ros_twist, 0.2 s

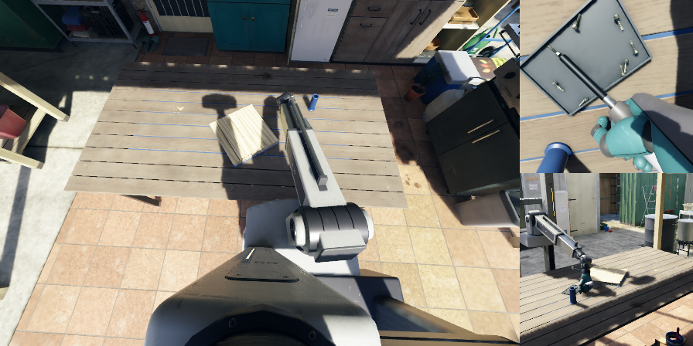R 772 -37 28, 64 -69 -35, -11 37 -92, 0, tips 36 64 102, 19 32 74, 5 29 74, -9 26 69, -19 27 70. Base. Camera 10 173 884, 36 1 -93, 3 -100 0

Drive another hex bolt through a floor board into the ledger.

twist: {linear: {x: -0.003, y: 0.003, z: 0.008}, angular: {x: 0.00, y: 0.00, z: 0.00}}
gripper: {position: 0.000}
thumb: {thumb_x: 0.000, thumb_y: 0.000, thumb_z: 0.000}
index: {index_x: 0.000, index_y: 0.000, index_z: 0.000}
middle: {middle_x: 0.000, middle_y: 0.000, middle_z: 0.000}
ring: {ring_x: 0.000, ring_y: 0.000, ring_z: 0.000}
little: {little_x: 0.000, little_y: 0.000, little_z: 0.000}
cmd_vel: {linear: {x: 0.000, y: 0.000}, angular: {z: 0.00}}
